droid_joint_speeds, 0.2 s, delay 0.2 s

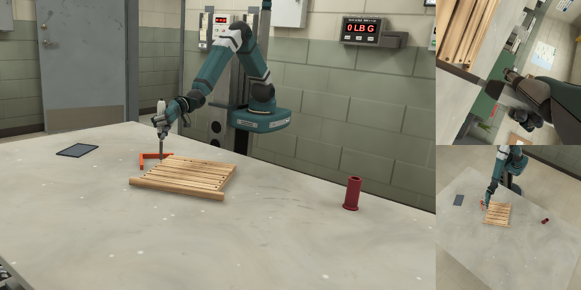R joints 91 35 105 -38 -73, 23 -704 168, -59 -74 -33, 76 -65 10, 0, tips 65 96 79, 22 32 68, 4 34 59. Torso joints 508. Base. Camera 977 -1580 501, -57 77 -29, 79 60 6

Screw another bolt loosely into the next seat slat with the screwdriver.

[0.00, 0.02, -0.01, -0.01, 0.00, 1.00, 0.000, 0.000, 0.000, 0.000, 0.000, 0.000, 0.000, 0.000, 0.000, 0.000, 0.000, 0.000, 0.00]
